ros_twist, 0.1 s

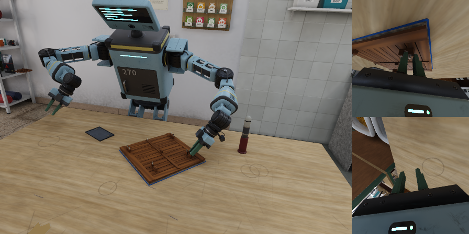R 492 -352 135, 46 -45 -77, -24 77 -59, 28. L 519 453 51, 19 -54 -82, 95 31 2, 14. Base. Camera 1441 574 646, -89 -20 -41, -24 97 4

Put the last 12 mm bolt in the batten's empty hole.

right_twist: {linear: {x: 0.000, y: 0.000, z: 0.000}, angular: {x: 0.00, y: 0.00, z: 0.00}}
right_gripper: {position: 0.028}
left_twist: {linear: {x: -0.005, y: 0.010, z: 0.035}, angular: {x: 0.00, y: 0.00, z: 0.00}}
left_gripper: {position: 0.014}
cmd_vel: {linear: {x: 0.000, y: 0.000}, angular: {z: 0.00}}
